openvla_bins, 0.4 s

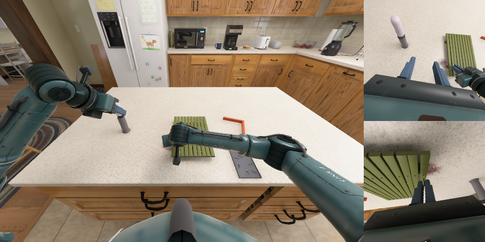R -38 101 590, -15 27 95, -97 17 -20, 6. L -246 -36 454, 11 20 97, 98 11 -13, 45. Base. Head 0 39. Camera 519, 0 -78 -63

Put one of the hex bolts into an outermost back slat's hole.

127 130 130 128 128 128 12 128 128 128 128 128 128 104 128 128 128 128 128
